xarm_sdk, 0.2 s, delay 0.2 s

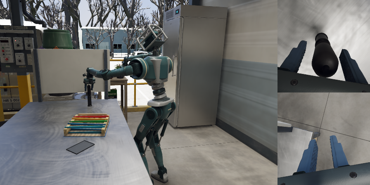R 638 -247 1041, 36 -10 -93, -22 -97 1, 24. L 688 224 938, 23 -4 -97, -17 -99 0, 62. Base. Camera -985 1532 1387, 60 -77 -22, -79 -61 1
right.set_servo_cartesian([638.2, -246.9, 1041.4, 179.1, -22.0, -12.7])
right.set_gripper_position(186)
left.set_servo_cartesian([687.8, 224.4, 938.1, -179.9, -13.5, -9.9])
left.set_gripper_position(476)
base.move(0.0, 0.0, 0.0)

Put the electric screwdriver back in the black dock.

right.set_servo_cartesian([638.1, -246.9, 1041.6, 179.2, -22.0, -12.7])
left.set_servo_cartesian([675.1, 226.2, 994.7, -179.9, -13.6, -9.9])
